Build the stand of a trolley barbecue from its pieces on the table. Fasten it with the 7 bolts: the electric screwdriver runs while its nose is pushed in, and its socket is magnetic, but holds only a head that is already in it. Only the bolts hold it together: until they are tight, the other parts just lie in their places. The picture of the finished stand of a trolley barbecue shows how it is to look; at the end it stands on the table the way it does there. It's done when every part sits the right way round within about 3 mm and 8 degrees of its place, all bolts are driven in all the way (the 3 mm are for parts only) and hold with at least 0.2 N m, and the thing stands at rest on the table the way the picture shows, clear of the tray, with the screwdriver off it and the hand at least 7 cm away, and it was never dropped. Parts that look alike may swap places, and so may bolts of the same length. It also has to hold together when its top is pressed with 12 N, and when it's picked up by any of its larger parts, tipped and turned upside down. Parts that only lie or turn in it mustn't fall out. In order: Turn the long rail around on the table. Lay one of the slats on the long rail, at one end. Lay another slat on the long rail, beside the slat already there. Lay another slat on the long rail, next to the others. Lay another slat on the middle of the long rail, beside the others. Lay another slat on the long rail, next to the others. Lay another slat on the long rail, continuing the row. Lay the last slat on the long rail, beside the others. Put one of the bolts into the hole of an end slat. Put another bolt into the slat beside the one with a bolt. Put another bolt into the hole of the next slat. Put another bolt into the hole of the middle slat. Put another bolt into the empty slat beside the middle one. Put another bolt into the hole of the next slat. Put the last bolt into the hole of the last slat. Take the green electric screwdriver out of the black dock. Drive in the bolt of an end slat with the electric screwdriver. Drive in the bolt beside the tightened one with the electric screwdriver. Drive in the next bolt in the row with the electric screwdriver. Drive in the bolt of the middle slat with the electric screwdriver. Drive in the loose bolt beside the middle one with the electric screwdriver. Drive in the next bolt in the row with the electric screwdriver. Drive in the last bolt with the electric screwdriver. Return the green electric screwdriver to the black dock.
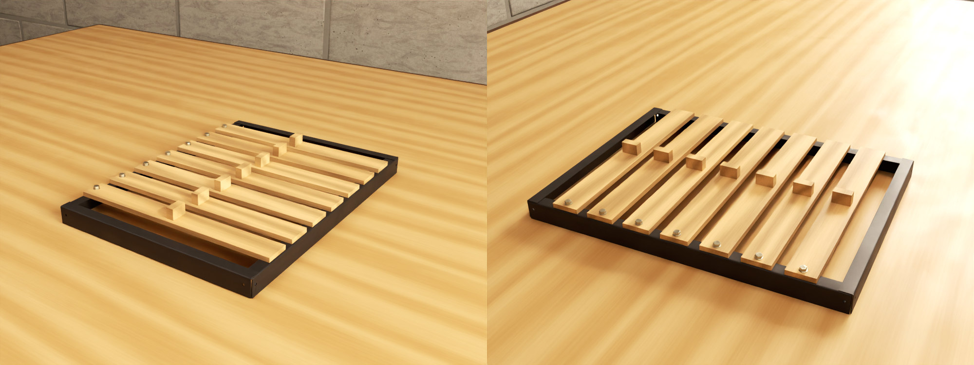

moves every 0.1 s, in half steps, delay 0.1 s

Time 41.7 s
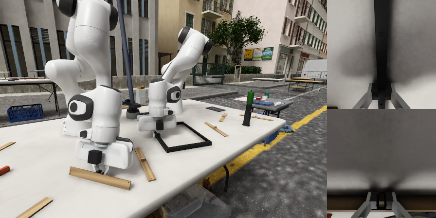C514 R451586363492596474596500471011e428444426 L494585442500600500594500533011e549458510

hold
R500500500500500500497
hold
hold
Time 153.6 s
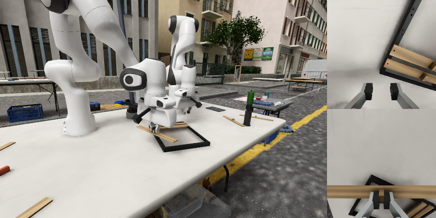C514 R495564412500600500423500564007e412434429 L542567493500600501425500434030e540424559

R536498586502454501500 L582494558499470502500
R540502594502448501500 L591496562500466500500
R542504595501446498500 L594498564502462501500
R542506595501446498500 L592500563502462501500
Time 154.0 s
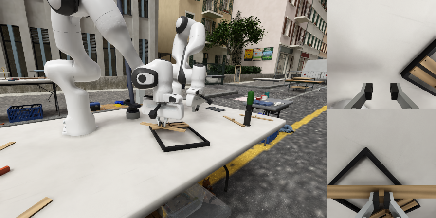C514 R503564431500600500405500531007e416435430 L560566506499600501443500418030e549425574

R542510598500446500500 L596500558500462500500
R544512599500446500500 L602500553501462498500
R540514597500446500500 L606502548503462500500
R539518589501448498500 L606504546503464500500
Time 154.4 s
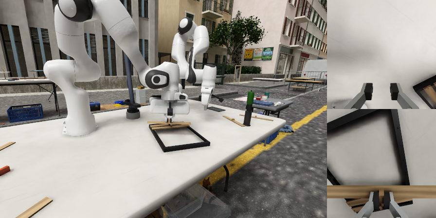C514 R512566451499600499400499492007e426441429 L581566517498600500468499405030e551426581

R530534564501462498500 L606504546501464498500
R518548536501478498500e543544485 L604504544501464498500
R509548514501490498500 L607504544501462498500
R505536504 L611502542502462497500
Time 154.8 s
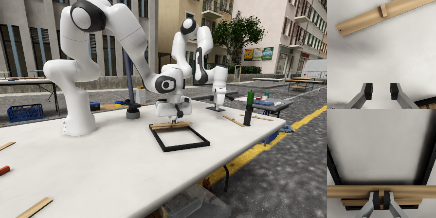C514 R517575461499600500404499471007e435449426 L602567527497600500494500400030e555427579

R501518498 L609500541502464497500
R498508499 L608500540501464498500
L606502541501464498500
L606504541501462498500
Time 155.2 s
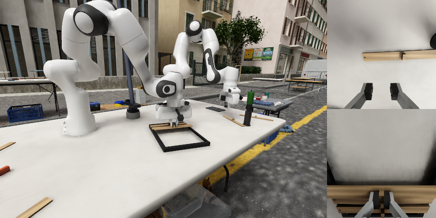C514 R517577461500600500404500472007e436450426 L625567535498600500521500402030e565432584

L606502541500462497500
L609498541500464497500
L611500532501464498500e547538520
L615504520501462498500
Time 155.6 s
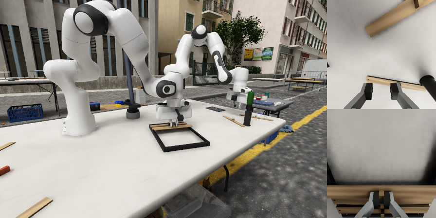C514 R517577461500600500404500472007e436450426 L647568544498600500547501411030e575439588

L617512507501460498500
L618516495500460497500
L611520485500462497500e564562488
L598518478502466497500
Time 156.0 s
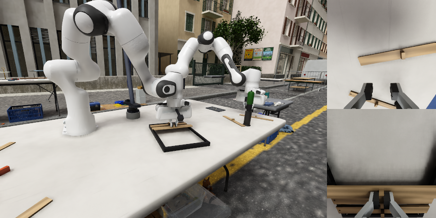C514 R517577461500600500404500472007e436450426 L668571545498600499568501426030e584447589

L575516476502476497500
L551512478500484497500
L527506487
L508500489500498497500
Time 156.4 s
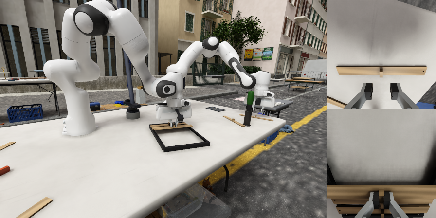C514 R517577461500600500404500472007e436450426 L682575541498600500579501439030e594459585

hold
hold
hold
hold
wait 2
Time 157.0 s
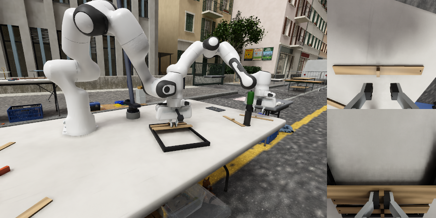C514 R517577461500600500404500472007e436450426 L682574540499600500579500439030e594458584

hold
hold
hold
L500500500
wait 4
R498504499
R498508496500498500500
R497510498
R497508500
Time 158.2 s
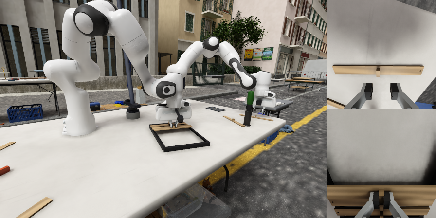C514 R516579460500600500404500471007e436451426 L682574540499600500579500439030e594458584

R499506502
R500506500
R500506500
R500506500
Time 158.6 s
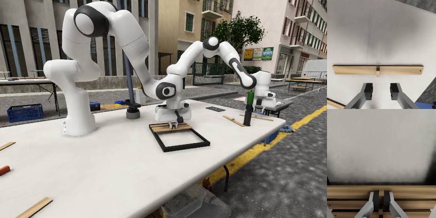C514 R516580460500600500404500471007e437452426 L682574540499600500579500439030e594458584

hold
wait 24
R498498499
R497498500
hold
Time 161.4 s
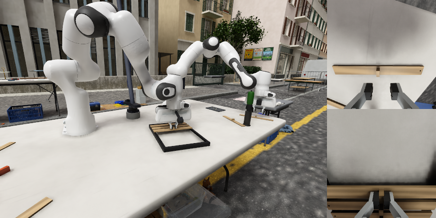C514 R516580460500600500404500471007e437452425 L682574540499600500579500439030e594458584

hold
R499504502
hold
hold
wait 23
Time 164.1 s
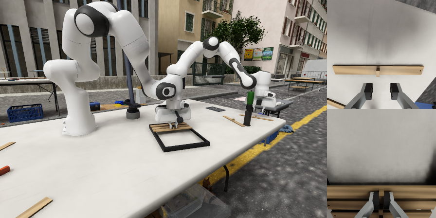C514 R516580460500600500404500471007e437451426 L682574540499600500579500439030e594458584

R500502500
R500500500
R503500500
R503502500
hold
R498502499
R498502499
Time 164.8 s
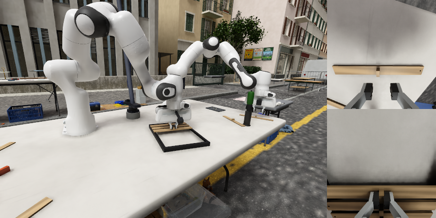C514 R516580460500600500404500471007e437452426 L682574540499600500579500439030e594458584

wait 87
L498504499
L496516499
L490530500
L490542500e512522507
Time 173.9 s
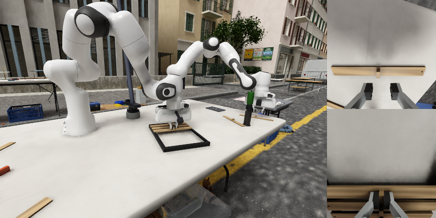C514 R516580460500600500404500471007e437452426 L681577540499600500579501439030e595460584

L493546500
L495538504
L497524500
hold
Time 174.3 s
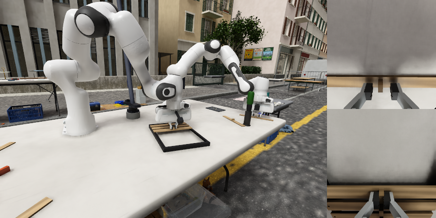C514 R516580460500600500404500471007e437452426 L680585541499600500579500439030e597464585

hold
hold
L500500500500500500470
hold
hold
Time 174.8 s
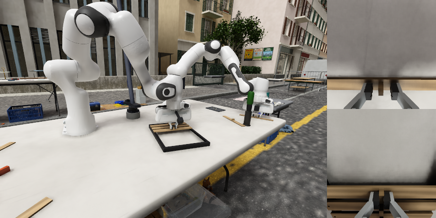C514 R516580460500600500404500471007e437452426 L680585540499600500579500439030e598464584

hold
hold
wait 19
R500502500500500500515
hold
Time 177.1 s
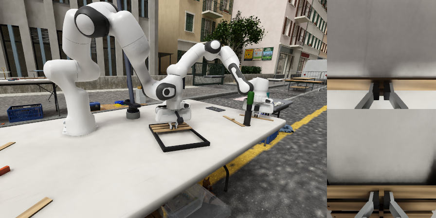C514 R516580460500600500404500471007e437452426 L680585540499600500579500439007e598464584

hold
hold
hold
R500486500 L500488500
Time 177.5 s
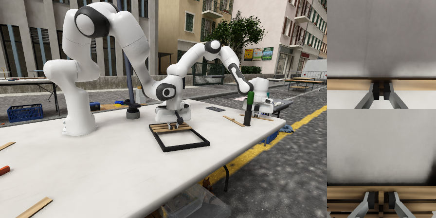C514 R516581460500600500404500471022e437452426 L680585540499600500579500439007e598464584

R500466500 L498468499
R493444490500506500500 L494438498500504500500
R480434473500512500500 L486418499500512500500
R478448469500514500500 L486430499500512500500
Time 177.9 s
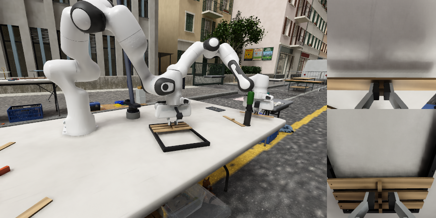C514 R514571458500600500403500475022e430445427 L678574540500600500577500436007e593456585

R487476483 L492466501e480470483
Le493484465
Le494486458
R490498483500506500508 L484490501500512500500e484476471
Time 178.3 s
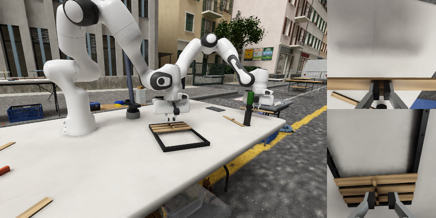C514 R513568456500600500402500478022e427442428 L677570540499600499575500434007e590452580

R466496448500522500500 L447474501500538500500
R446492418500536500500 L419464502501560498500
R440490409502540501500 L409470505500566500500
R439490410502540501500 L407478508500568503500
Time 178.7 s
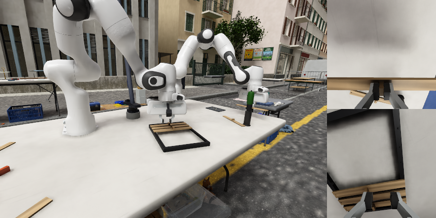C514 R503566442500600500400500499030e419437429 L663564541501600499546499411007e579441580

R437492411499540502500 L407480511500570503500
R434494411499538502500 L407478508502570501500
R435496410500538500500 L405476504502568501500
R438498409500538500500 L404474502502568501500
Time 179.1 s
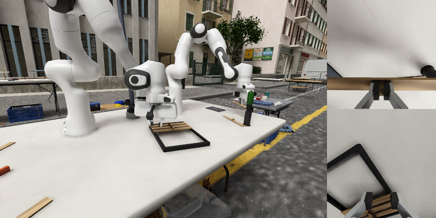C514 R490565423500600500404500528030e409432432 L644560543500600500497500400007e565431579

R440500413499538502500 L410476501500566503500
R440502416499538502500 L414480499500564503500
R439504420500538500500 L414484491502564501500
R438504422500536500500 L413488483502566501500
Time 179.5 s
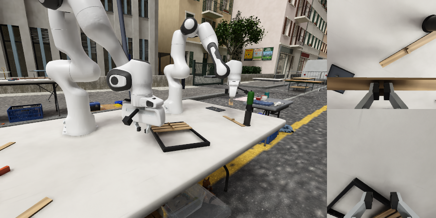C514 R477565406501600500415500553030e404430432 L626556542500600499451499413007e546424567

R436504418500538503500 L411488479502568501500
R437502414499538502500 L409488478502568501500
R435502410499540502500 L412492475500568500500
R435502410499540502500 L414496471502570501500e407506488
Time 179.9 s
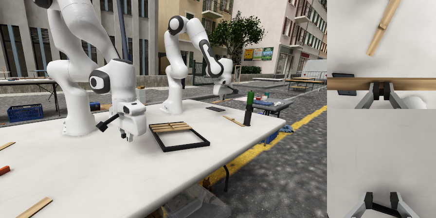C514 R465566390500600501431500572030e400429431 L609554539500600500419500442007e529424558

R437504411499540502500 L415498467500570503500
R440506416500538500500e475510469 L414498461500570503500
R440504413500538500500 L415498457499570502500
R438504412499540502500 L417498454499570502500
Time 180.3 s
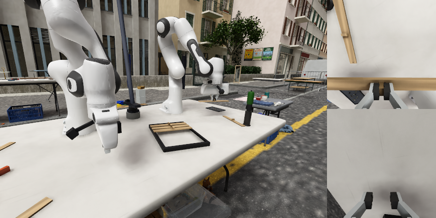C514 R450567370500600501458499591030e394432424 L589553531501600500400501496007e506426560

R441504414497538500500 L420498453500566503500e417526515
R443506418497536500500 L422500455500564503500e380554484
R440508416499538502500 L422500455499566502500e368570487
R438510412500538500500 L421498452499570502500e395560517
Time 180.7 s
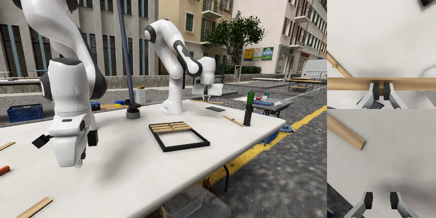C514 R437568352500600500485500599030e390435418 L573553522501600500410501543007e484435561

R436516408500538500500 L422498447500570503500e441534543
R437518406499540502500 L423502446500570503500
R442516407499540502500 L426506438500570503500e507490538
R445512410497538500500 L429510431499570502500
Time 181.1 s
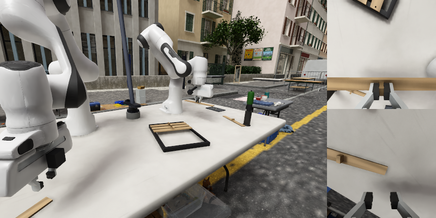C514 R424572333500600501514499599030e386442409 L557554510500600500443500582007e477439570

R446512418497536500500 L433512429499570502500e534476498
R450512426498532499500 L439514430499570502500
R460508443500524500500 L443514428500570500500e545474473
R473504463499516502500 L447514426500568500500
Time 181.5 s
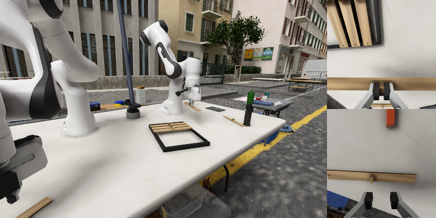C514 R413574318501600501536499593030e383448402 L544557496500600500491500600007e485434567

R490502483497508500500 L452516420499568502500e558476448
R499502494 L456518415499568502500
L454520411499570502500e563488435
L451518412497570500500
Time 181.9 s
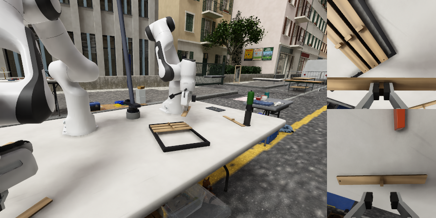C514 R412574315500600500540500592030e383449402 L534561479500600501541499591007e497430555

L455518412496570502500e519514437
L459522415496568502500
L461526419499568502500
L461528421499568502500e490534440
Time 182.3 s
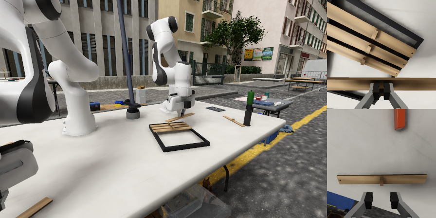C514 R412574315500600500540500592030e383449402 L526565464500600501577500564007e498433545

L467538433499556502500
L475548449499540502500
L487550473499522502500
L497540490
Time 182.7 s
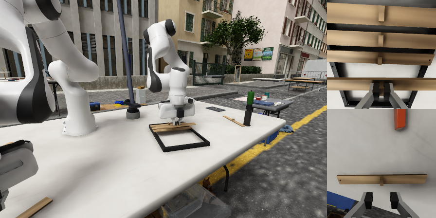C514 R412574315500600500540500592030e383449402 L519575452500600501595500530007e493443531

L501524498
hold
hold
R500500500
hold
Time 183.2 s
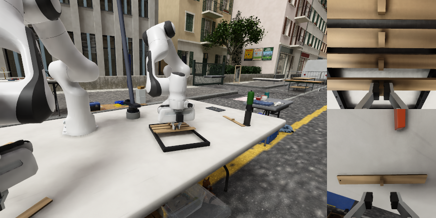C514 R412574315500600500540500592030e383449402 L519578451499600500595500531007e493445529

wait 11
L498504503500502500500
L496510505500504500500
L496512505
L499510502
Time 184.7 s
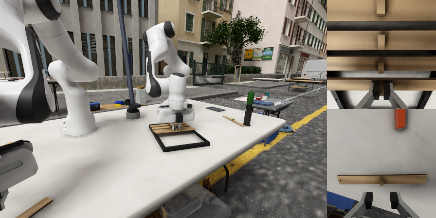C514 R412574315500600500540500592030e383449402 L519579452499600500596500529007e493445528

L500508500
L501508498
L500506497
hold
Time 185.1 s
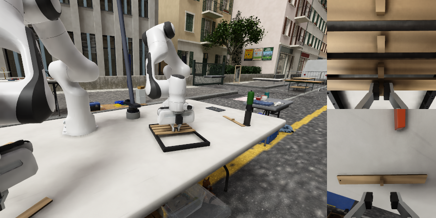C514 R412574315500600500540500592030e383449402 L519581452499600500596500529007e492446527

hold
hold
hold
hold
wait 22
